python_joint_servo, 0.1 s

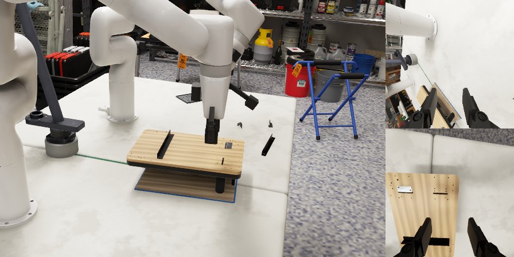R joints 8 7 21 115 -3 57 23, 499 -91 196, 3 2 -100, 13 -99 -1, 62. L joints 27 8 -49 117 17 95 102, 390 390 197, -46 -41 -79, 60 51 -62, 45. Camera 670 -1010 610, -22 89 -40, 96 26 5
right.servo_j([0.144, 0.115, 0.366, 2.014, -0.045, 0.989, 0.398])
right.gripper.move(0.062)
left.servo_j([0.471, 0.142, -0.857, 2.040, 0.299, 1.655, 1.784])
left.gripper.move(0.045)

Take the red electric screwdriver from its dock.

right.servo_j([0.087, 0.006, 0.326, 2.115, 0.002, 0.999, 0.261])
left.servo_j([0.453, 0.007, -0.897, 2.161, 0.147, 1.503, 1.782])
